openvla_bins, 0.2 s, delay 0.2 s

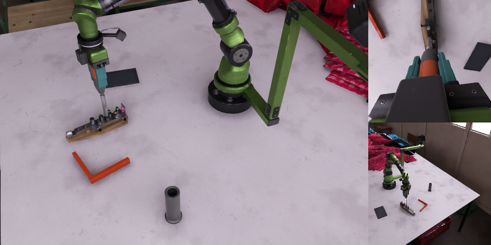R -259 -132 1071, 0 71 70, -59 -57 58, 35. Camera 858, -1 -71 -70

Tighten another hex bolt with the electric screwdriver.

128 129 129 128 128 128 0
